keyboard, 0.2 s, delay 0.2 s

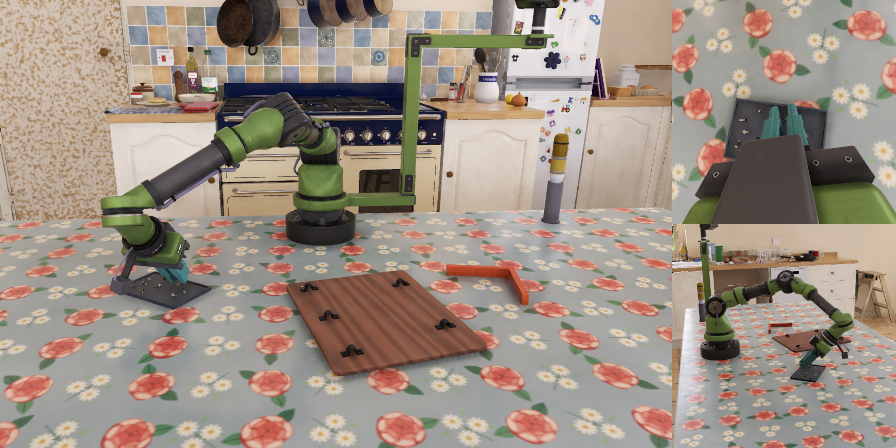R -293 403 944, 14 74 65, 98 0 -21, 12. Camera 433, 0 31 95, 100 -1 0

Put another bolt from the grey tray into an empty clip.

> f2 s1 i3 l1
